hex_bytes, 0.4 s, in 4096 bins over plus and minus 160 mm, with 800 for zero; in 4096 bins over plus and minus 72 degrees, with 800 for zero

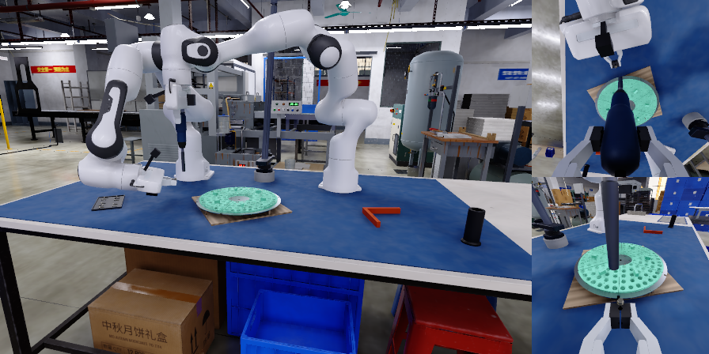R -317 276 1009, 95 17 25, 26 0 -97, 2. L -285 64 1025, 1 100 0, -5 0 100, 36. Camera 380, 0 24 97, 100 -1 0

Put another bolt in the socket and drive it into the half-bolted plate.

8007FF801800800800FFF90C77887C800800800AAC
